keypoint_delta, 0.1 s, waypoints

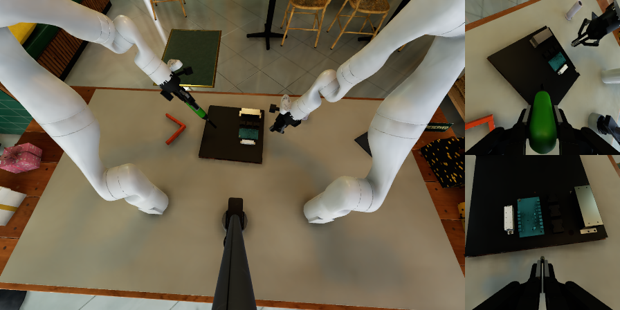R 195 733 510, -42 90 9, 24 1 97, 2. L -165 600 532, 53 84 -11, 58 -46 -68, 31. Camera 805, 0 89 45, 100 0 0

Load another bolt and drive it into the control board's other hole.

R473502501494496507492496498 L496506512499501505512493493
